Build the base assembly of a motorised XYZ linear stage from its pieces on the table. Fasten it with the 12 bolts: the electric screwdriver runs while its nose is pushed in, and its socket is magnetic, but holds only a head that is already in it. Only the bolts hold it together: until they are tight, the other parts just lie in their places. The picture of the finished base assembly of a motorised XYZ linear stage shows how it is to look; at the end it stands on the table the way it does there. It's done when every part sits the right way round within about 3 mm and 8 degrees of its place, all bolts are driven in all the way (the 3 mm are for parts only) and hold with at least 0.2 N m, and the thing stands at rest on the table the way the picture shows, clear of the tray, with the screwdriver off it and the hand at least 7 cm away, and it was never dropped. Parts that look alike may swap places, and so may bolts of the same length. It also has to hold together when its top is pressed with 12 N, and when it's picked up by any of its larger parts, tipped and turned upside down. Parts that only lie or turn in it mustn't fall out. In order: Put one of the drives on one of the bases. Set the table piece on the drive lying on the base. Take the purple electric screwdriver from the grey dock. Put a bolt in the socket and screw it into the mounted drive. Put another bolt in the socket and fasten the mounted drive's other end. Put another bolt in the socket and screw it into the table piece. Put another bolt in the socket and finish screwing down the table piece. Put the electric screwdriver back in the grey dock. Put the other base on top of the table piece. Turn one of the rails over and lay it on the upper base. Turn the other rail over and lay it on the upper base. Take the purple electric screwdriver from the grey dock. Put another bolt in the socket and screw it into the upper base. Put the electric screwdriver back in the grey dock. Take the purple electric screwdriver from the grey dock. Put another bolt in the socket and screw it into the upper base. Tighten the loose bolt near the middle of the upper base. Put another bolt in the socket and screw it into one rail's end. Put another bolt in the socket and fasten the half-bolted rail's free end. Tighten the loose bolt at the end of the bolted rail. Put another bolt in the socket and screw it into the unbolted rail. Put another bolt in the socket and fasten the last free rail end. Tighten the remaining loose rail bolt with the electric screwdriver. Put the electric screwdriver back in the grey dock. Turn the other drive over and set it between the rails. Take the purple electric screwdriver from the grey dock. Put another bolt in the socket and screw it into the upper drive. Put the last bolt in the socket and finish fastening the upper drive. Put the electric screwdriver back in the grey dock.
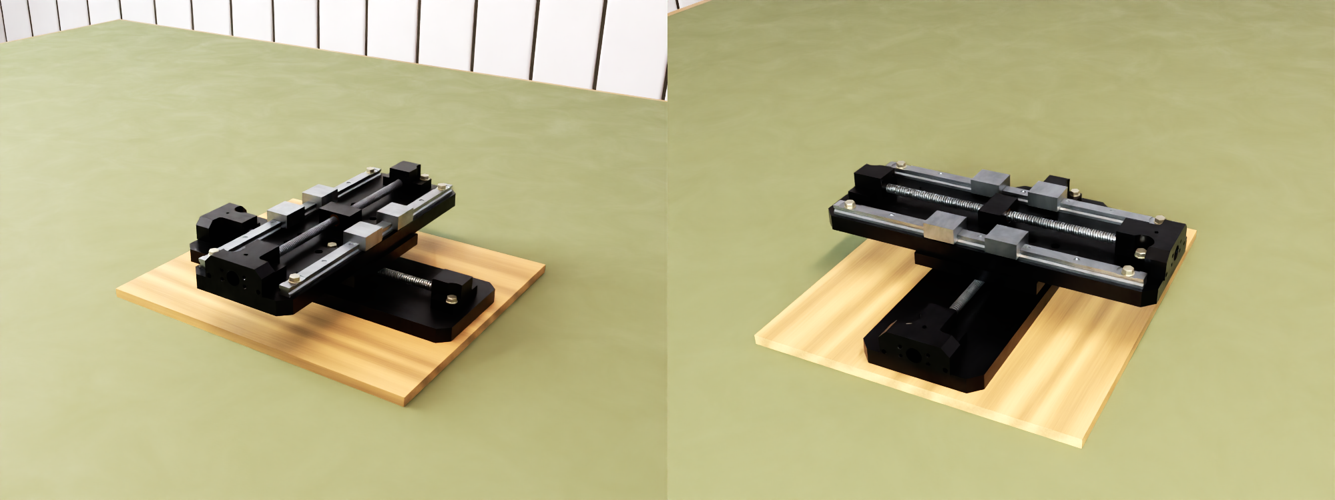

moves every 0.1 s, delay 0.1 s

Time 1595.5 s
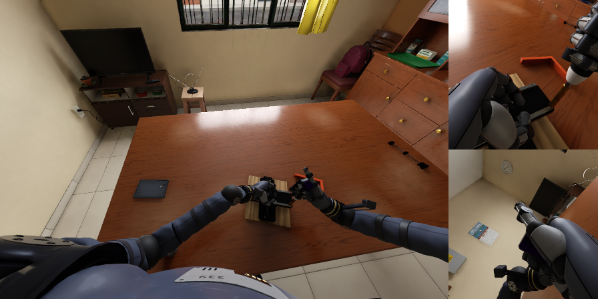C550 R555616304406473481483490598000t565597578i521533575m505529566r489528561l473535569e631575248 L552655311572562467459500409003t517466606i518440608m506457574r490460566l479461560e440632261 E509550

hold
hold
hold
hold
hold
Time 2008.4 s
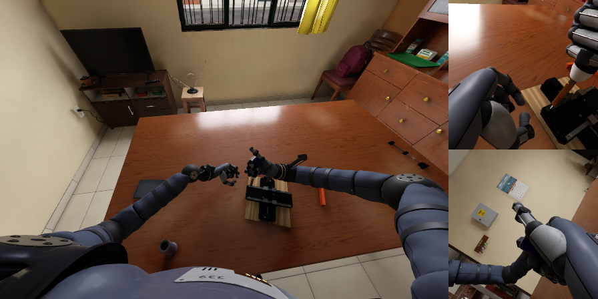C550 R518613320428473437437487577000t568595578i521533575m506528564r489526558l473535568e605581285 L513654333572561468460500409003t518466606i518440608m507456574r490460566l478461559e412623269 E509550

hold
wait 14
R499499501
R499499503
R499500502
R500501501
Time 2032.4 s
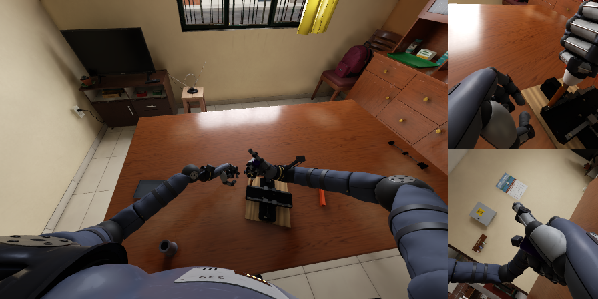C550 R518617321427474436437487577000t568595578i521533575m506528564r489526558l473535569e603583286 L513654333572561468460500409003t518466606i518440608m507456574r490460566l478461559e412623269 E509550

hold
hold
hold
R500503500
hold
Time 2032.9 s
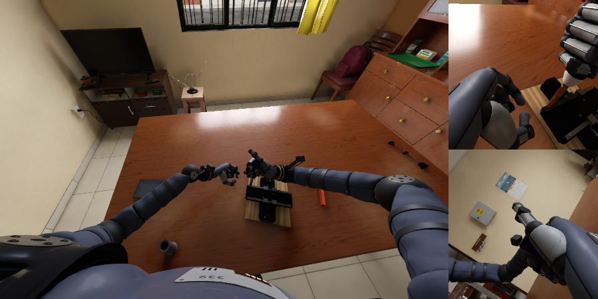C550 R518617320427474436437487577000t568595578i521533575m506528564r489526558l473535569e603583286 L513654333572561468460500409003t518466606i518440608m507456574r490460566l478461559e412623269 E509550

hold
hold
hold
hold
hold
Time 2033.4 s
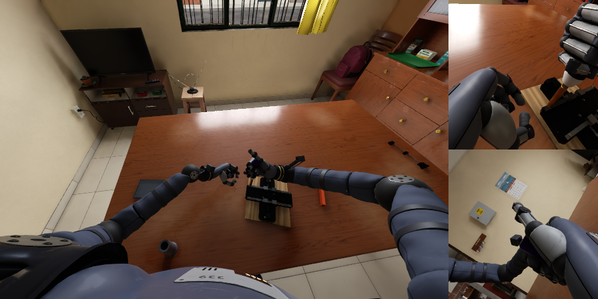C550 R518617320427474436437487577000t568595578i521533575m506528564r489526558l473535569e602583286 L513654333572561468460500409003t518466606i518440608m507456574r490460566l478461559e412623269 E509550

hold
R500503500
R500504500
hold
hold
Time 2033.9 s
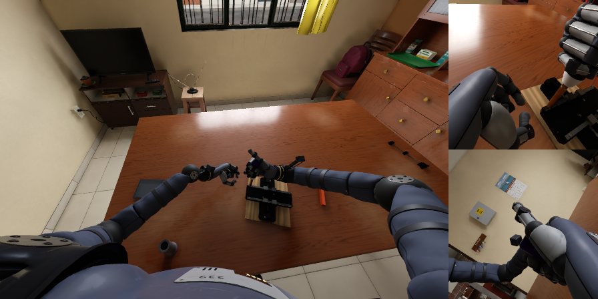C550 R518617321427474436437487577000t568595578i521533575m506528564r489526558l473535569e602584286 L513654333572561468460500409003t518466606i518440608m507456574r490460566l478461559e412623269 E509550

hold
R500504499
hold
hold
hold
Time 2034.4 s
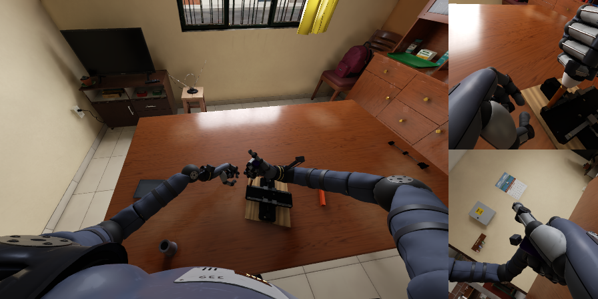C550 R518618320427474436437487577000t568595578i521533575m506528564r489526558l473535569e602584286 L513654333572561468460500409003t518466606i518440608m507456574r490460566l478461559e412623269 E509550

hold
R500504500
hold
hold
hold
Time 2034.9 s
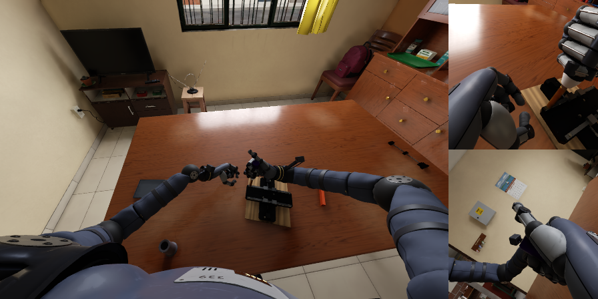C550 R518618321427474436437487577000t568595578i521533575m506528564r489526558l473535569e602584286 L513654333572561468460500409003t518466606i518440608m507456574r490460566l478461559e412623269 E509550

hold
hold
hold
R500504500
hold
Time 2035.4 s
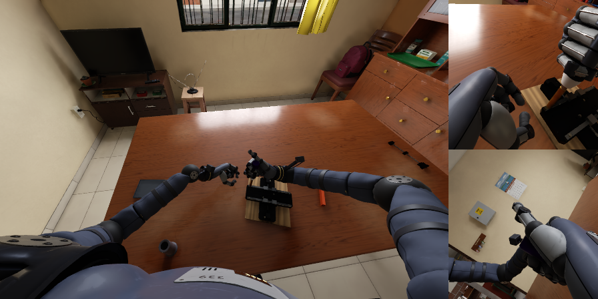C550 R518618321427474436437487577000t568595578i521533575m506528564r489526558l473535569e602584286 L513654333572561468460500409003t518466606i518440608m507456574r490460566l478461559e412623269 E509550

hold
hold
hold
hold
R501504499
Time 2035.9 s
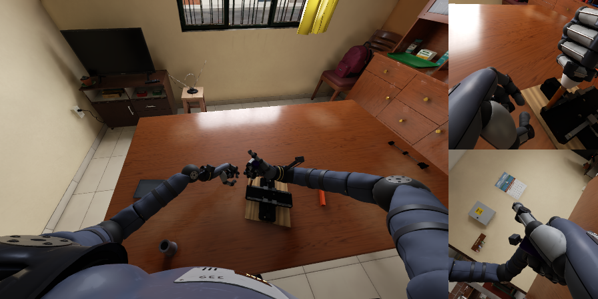C550 R518618321427474436437487577000t568595578i521533575m506528564r489526558l473535569e602584286 L513654333572561468460500409003t518466606i518440608m507456574r490460566l478461559e412623269 E509550

hold
R500504500r499503495
hold
hold
R501503500
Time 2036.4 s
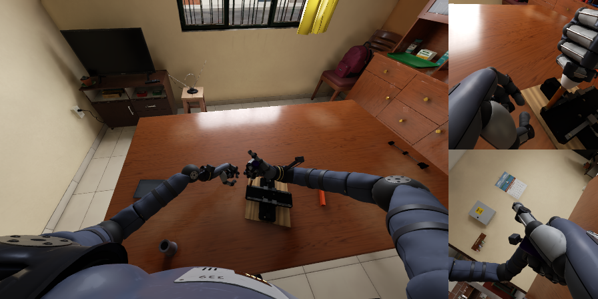C550 R518618321428474436437487577000t568595578i521533576m506528564r489526557l473535568e602584286 L513654333572561468460500409003t518466606i518440608m507456574r490460566l478461559e412623269 E509550

hold
hold
hold
R501504500
hold
hold
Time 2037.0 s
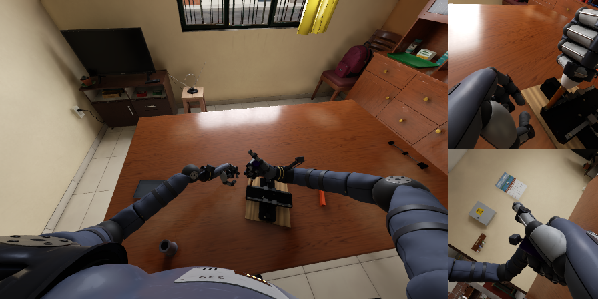C550 R518618321427474436437487577000t568595578i521533576m506528564r489526557l473535569e602584286 L513654333572561468460500409003t518466606i518440608m507456574r490460566l478461559e412623269 E509550

R500504500
R501503500
R501500500
R502499501
R502499501
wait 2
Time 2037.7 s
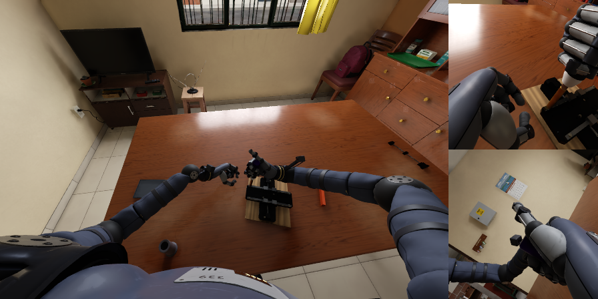C550 R518617321428473436437487577000t568595578i521533575m506528564r489526557l473535569e602584286 L513654333572561468460500409003t518466606i518440608m507456574r490460566l478461559e412623269 E509550

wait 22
R500501501
R499500502499500499500
R498499503499500498500
R499498501
R499498498502500499500
R501497496503500501500
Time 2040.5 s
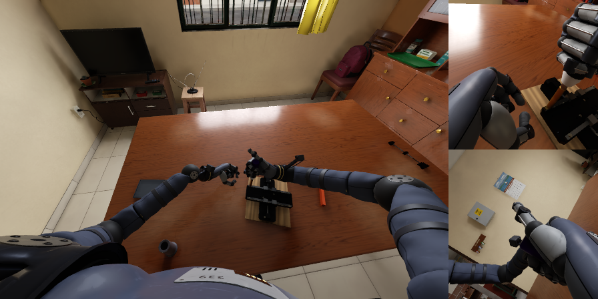C550 R518617321427473437437489577000t568595578i521533575m506528564r489526557l473535569e602583286 L513654333572561468460500409003t518466606i518440608m507456574r490460566l478461559e412623269 E509550

R503496496503500502500
R504496499501500502500
R503497502499500501500
R500498503
R498498502499500499500
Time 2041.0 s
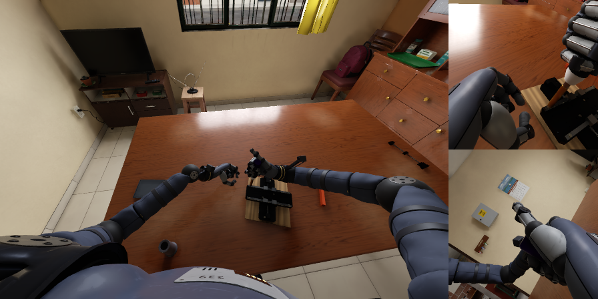C550 R519616321428472436438486577000t568595578i521533575m505528564r489526557l473535569e603584285 L513654333572561468460500409003t518466606i518440608m507456574r490460566l478461559e412623269 E509550

hold
R499499499500500499500
hold
hold
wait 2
R500499500
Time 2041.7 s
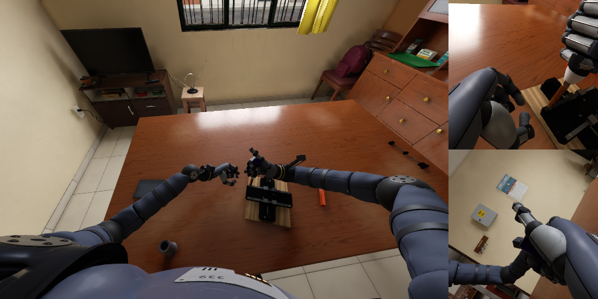C550 R518615321428472437437487577000t568595578i521533575m505528564r489526557l473535569e603583286 L513654333572561468460500409003t518466606i518440608m507456574r490460566l478461559e412623269 E509550

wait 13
R499496499
R499492499501500499500
R500488499
R501485499
R501482499
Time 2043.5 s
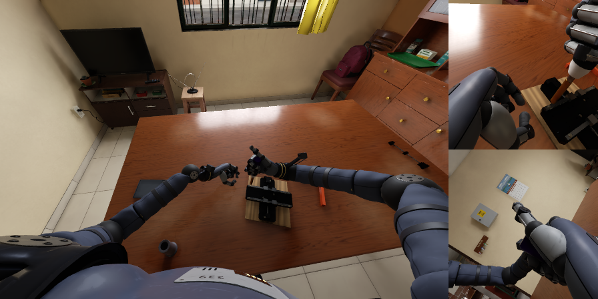C550 R518613321428473437437487577000t568595578i521533575m505528564r489526557l473535569e604581285 L513654333572561468460500409003t518466606i518440608m507456574r490460566l478461559e412623269 E509550

R500481499e506486500
R500485499
R499490499
R500495500
hold
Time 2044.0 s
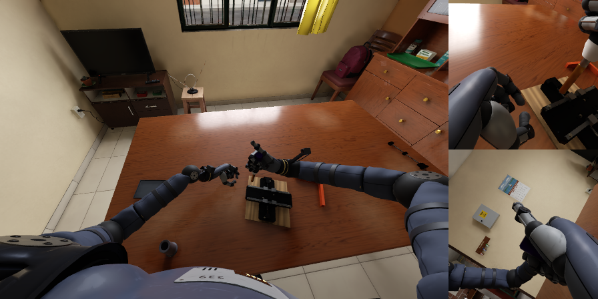C550 R518605320428473437437487577000t568595578i521533575m505528564r489526557l473535569e608577285 L513655333572561468460500409003t518466606i518440608m507456574r490460566l478461559e412623269 E509550

R500499500
hold
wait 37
R509500498500502500500 L507494499
R529501495500505500500 L520482496
R545501492501508500500 L533475493
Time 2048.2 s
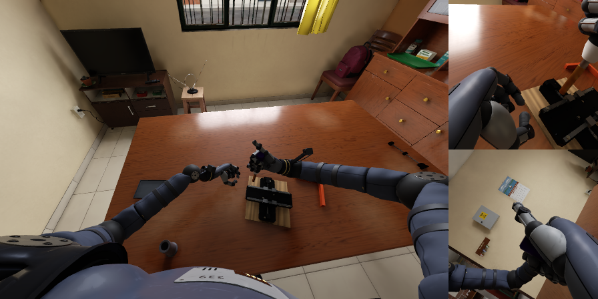C550 R521605320426472438439487578000t568595578i521533575m505528564r489526557l473535569e609576284 L515653333572561468460500409003t518466606i518440608m507456574r490460566l478461559e413623269 E509550

R549501491501509500500 L541477492
R547501492500508500500 L544484491
R545502493500508500500e520492475 L545492490
R544503493500508499500 L545501491e534507505
R544504493501508500500 L545509491e530503510
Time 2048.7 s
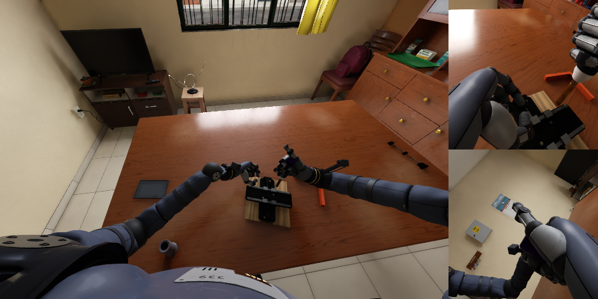C550 R546606317417473451452487587000t568595578i521533575m505528564r489526557l473535569e622573269 L537645329572561468459500409003t518466606i518440608m507456574r490460566l478461559e428627272 E509550

R537507494501506500500 L541515493
R520511497500503500500 L533520494
R506514500500501500500 L522520495
R499515500 L509516497
R498511500 L501511499
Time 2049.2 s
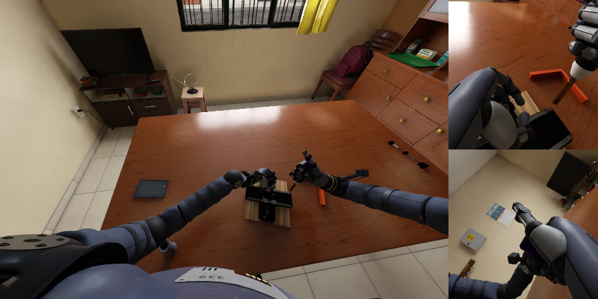C550 R559612315414472457459487590000t568595578i521533575m505528564r489526557l473535569e625573263 L554653326572561468459500409003t518466606i518440608m507456574r490460566l478461559e443628274 E509550

R499505500
hold
hold
hold
hold
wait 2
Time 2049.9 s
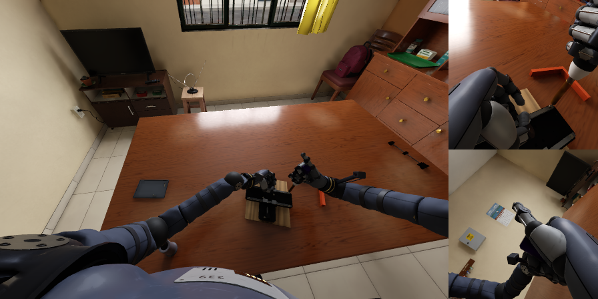C550 R559614316414472457459487590000t568595578i521533575m505528564r489526557l473535569e624575264 L554655325572561468460500409003t518466606i518440608m507456574r490460566l478461559e443628273 E509550

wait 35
R499503499
R498506499
R498505500
R499503500
R499503500
R499503500
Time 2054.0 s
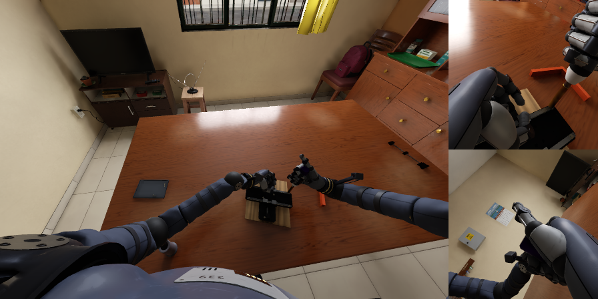C550 R558616315414472457459487590000t568595578i521533575m505528564r489526557l473535569e623577264 L554655325572561468460500409003t518466606i518440608m507456574r490460566l478461559e443628273 E509550

hold
hold
R500500500500500500500
hold
hold
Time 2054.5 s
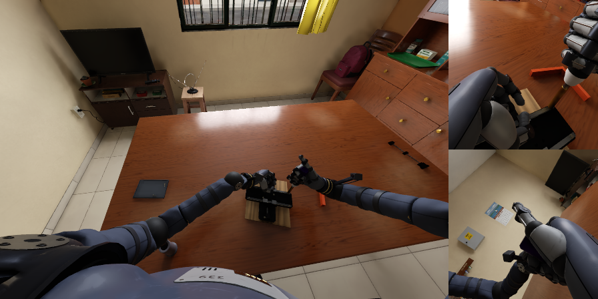C550 R558617315414473457459487590000t568595578i521533575m506528564r489526557l473535569e623577265 L554655325572561468460500409003t518466606i518440608m507456574r490460566l478461559e443628273 E509550

hold
R500500500
R499501500
R499502500
R499503500
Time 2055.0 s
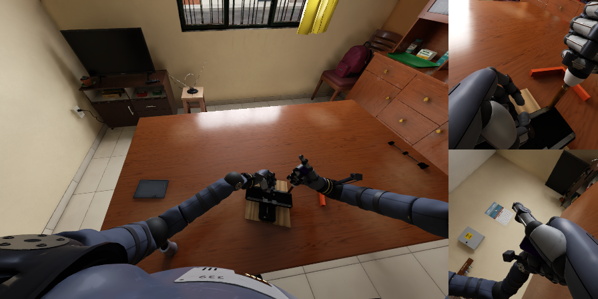C550 R558617315414473457459487590000t568595578i521533576m506528564r489526557l473535568e623577265 L555655326572561468460500409003t518466606i518440608m507456574r490460566l478461559e443628273 E509550

R499504500
R498505500
R499505500
R499504500
hold
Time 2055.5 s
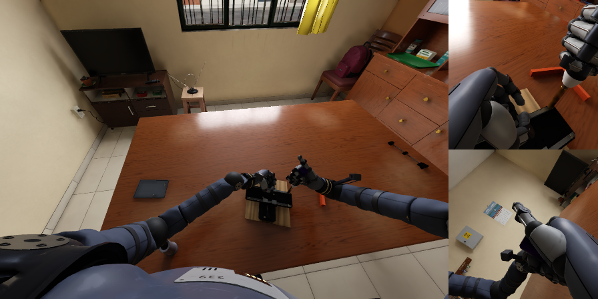C550 R558618316413474457459487590000t568595578i521533576m506528564r489526557l473535569e623578265 L555655326572561468460500409003t518466606i518440608m507456574r490460566l478461559e443628273 E509550

hold
hold
R500504500
hold
hold
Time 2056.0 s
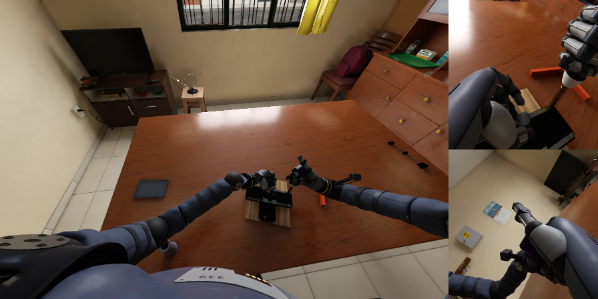C550 R557618316413474457459488590000t568595578i521533576m506528564r489526557l473535569e623578265 L555655326572561468460500409003t518466606i518440608m507456574r490460566l478461559e444628273 E509550

hold
hold
hold
hold
hold
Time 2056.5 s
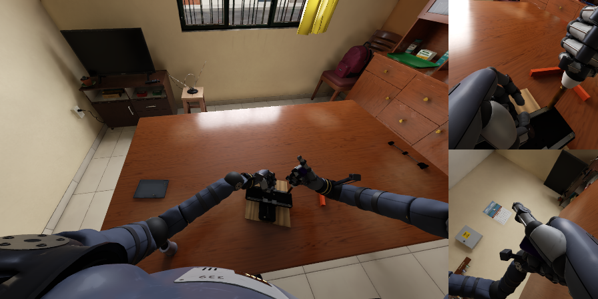C550 R557618316413474457459488590000t568595578i521533576m506528564r489526557l473535569e623578265 L555655326572561468460500409003t518466606i518440608m507456574r490460566l478461559e444628273 E509550

hold
hold
hold
R500504500
hold
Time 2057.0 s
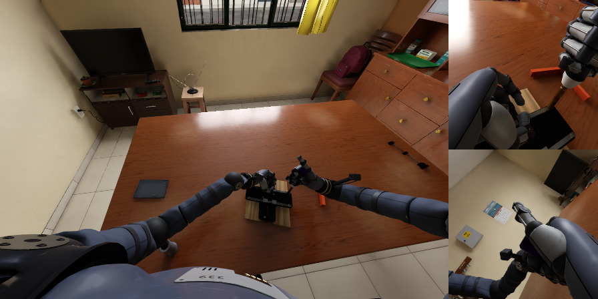C550 R557618316413474457459487590000t568595578i521533576m506528563r489526557l473535568e623578266 L555655326572561468460500409003t518466606i518440608m507456574r490460566l478461559e444628273 E509550

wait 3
R500504500
hold
hold
R500503500
R501501500
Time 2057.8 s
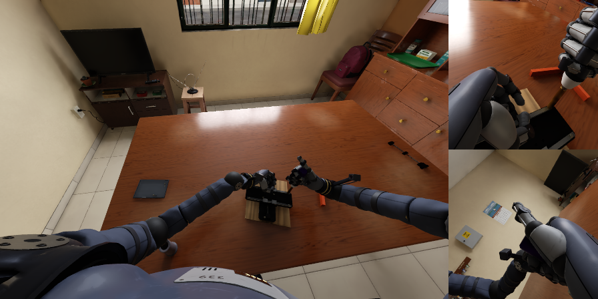C550 R557619316413474457459487590000t568595578i521533576m506528564r489526557l473535568e623578266 L555655326572561468460500409003t518466606i518440608m507456574r490460566l478461559e444628274 E509550

R501499501
R501499501
R502500501
R501500500
hold
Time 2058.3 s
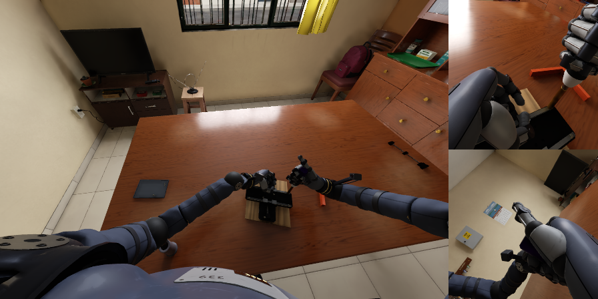C550 R558618316413474457459488590000t568595578i521533576m506528564r489526557l473535569e623578265 L555655326572561468460500409003t518466606i518440608m507456574r490460566l478461559e444628273 E509550

hold
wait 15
R500501501
R500500502499500500500
R499499502499500499500
R498498500500500499500
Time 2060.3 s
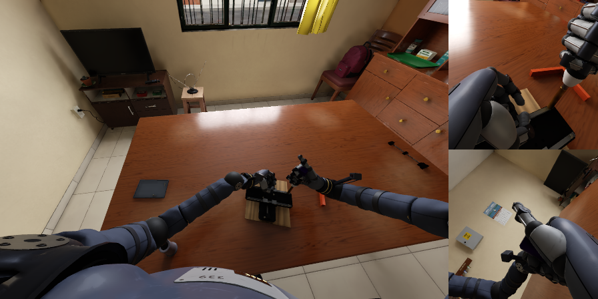C550 R558617316413473458459489591000t568595578i521533576m506528564r489526557l473535569e623578265 L555655326572561468460500409003t518466606i518440608m507456574r490460566l478461559e443628273 E509550

R499498497502500499500
R501497495503500501500
R502496496503500502500e500498501
R503496499501500502500
R503497502499500501500
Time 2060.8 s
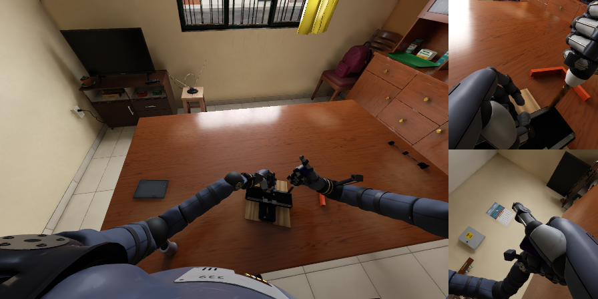C550 R558616315414473457460485590000t568595578i521533576m505528564r489526557l473535569e623577265 L554655326572561468459500409003t518466606i518440608m507456574r490460566l478461559e443628273 E509550

R501498503498500500500
R499498502499500499500
hold
R499499500500500499500
hold
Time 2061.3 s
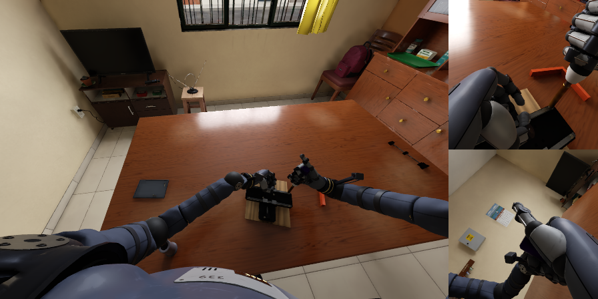C550 R558616316414472458460487591000t568595578i521533576m505528564r489526557l473535569e623577265 L554655325572561468460500409003t518466606i518440608m507456574r490460566l478461559e443628273 E509550

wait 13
R499499500
R499496499
R499493499501500499500
R499490499
R499486499
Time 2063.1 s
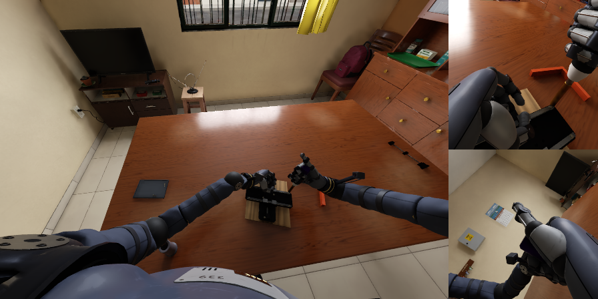C550 R558614316414473458460487591000t568595578i521533576m505528564r489526557l473535569e624575264 L554655325572561468459500409003t518466606i518440608m507456574r490460566l478461559e443628273 E509550

R499482499
R499481499
R500483499
R500488500
R500494500
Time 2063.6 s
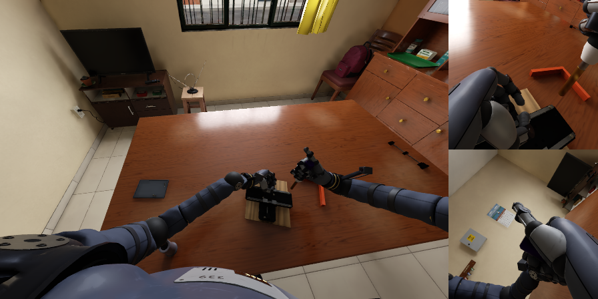C550 R558606315414473458460487591000t568595578i521533576m505528564r489526557l473535569e627571261 L555655326572561468459500409003t518466606i518440608m507456574r490460566l478461559e443628273 E509550

hold
R500499500
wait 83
L498498501
L488487506
L475476512
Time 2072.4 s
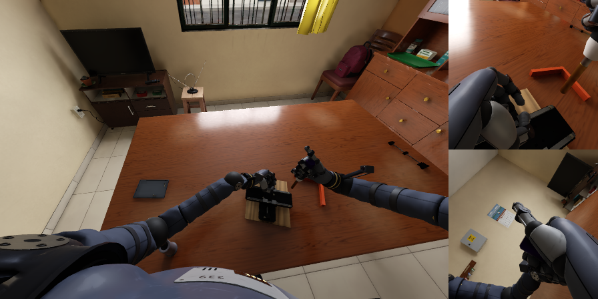C550 R558605315414473458460487591000t568595578i521533576m505528564r489526557l473535569e628570261 L554655326572561468459500409003t518466606i518440608m507456574r490460566l478461559e443628273 E509550

L465474517
L460479520
L456485521
L454489521
L454494521
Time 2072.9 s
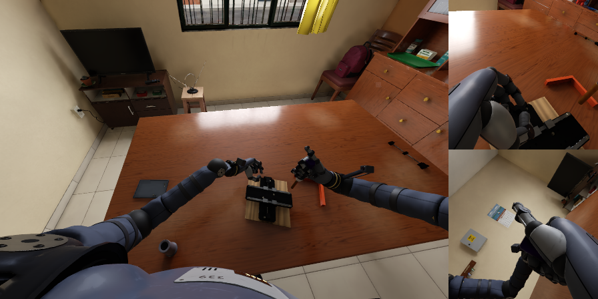C550 R558605315414473458460487591000t568595578i521533576m505528564r489526557l473535569e628570261 L539644333572561468460500408003t518466606i518440608m507456574r490460566l478461559e428625278 E509550

L454498523
L454501523
L455502523
L456504522
L456505522
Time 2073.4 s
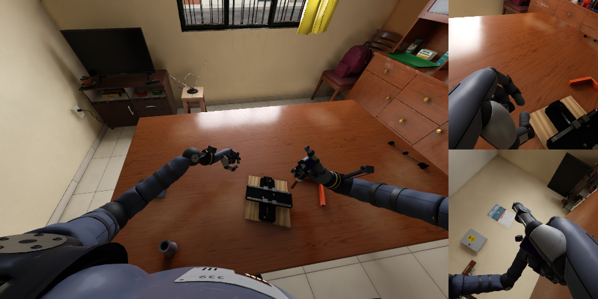C550 R558605315414473458460487591000t568595578i521533576m505528563r489526557l473535569e628570261 L511643346572561468460500409003t518466606i518440608m507456574r490460566l478461559e412617281 E509550

L459506519
L463506516
L474504511
L484502507
L493501503
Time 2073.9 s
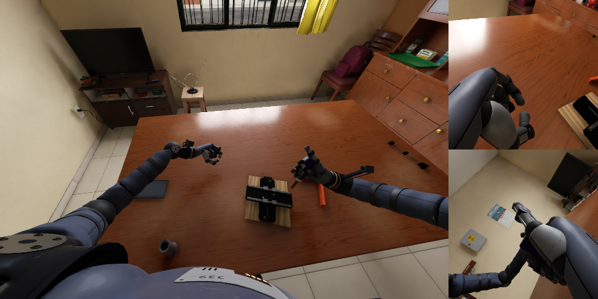C550 R558605315414473458460487591000t568595578i521533576m505528563r489526557l473535569e628570261 L491645356572561468460500409003t518466606i518440608m507456574r490460566l478461559e405614281 E509550

hold
hold
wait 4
R501500499 L501500499 B500500497
R503500498 L504500500500501500500 B500500490
R507499495500502500500 L510500500500502500500 B500500481
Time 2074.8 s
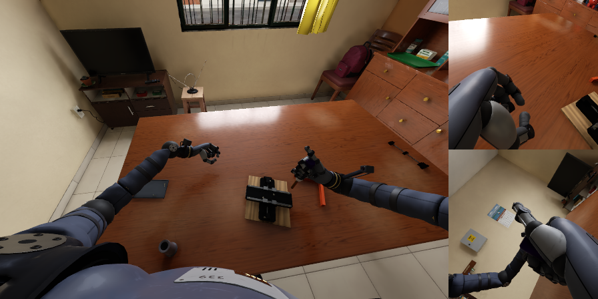C550 R558605315414473457460487591000t568595578i521533576m505528564r489526557l473535569e628570261 L490646357572561468460500409003t518466606i518440608m507456574r490460566l478461559e404613281 E509550

R511499492500503500500 L516499500500503500500 B500500473
R513500490500504499500 L518500500500504500500 B500500465
R513500490500504499500 L518499500500504500500 B500500457
R512499490500504500500 L517499500500503500500 B500500450
R511499491501503500500 L517500499500503500500 B500500444
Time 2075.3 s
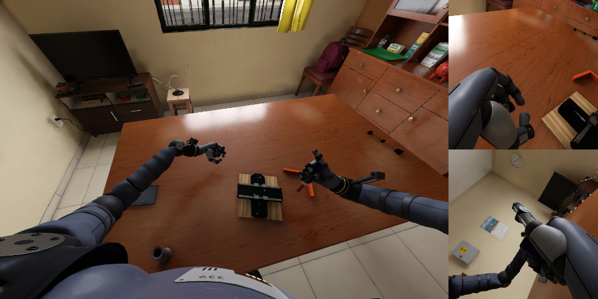C550 R563605312411473462464488593000t568595578i521533576m505528563r489526557l473535568e630568255 L497646357570561464454500411003t518466606i518440608m507456574r490460566l478461559e410614285 E509550

R510499492501503500500 L515500499500503500500 B500500438
R509499492500503500500 L514500499500503500500 B500500433
R508500492500503500500 L513499499501503500500 B500500428
R507500492 L512499499501502500500 B500500424
R507499493500502499500 L511500499500502500500 B500500420
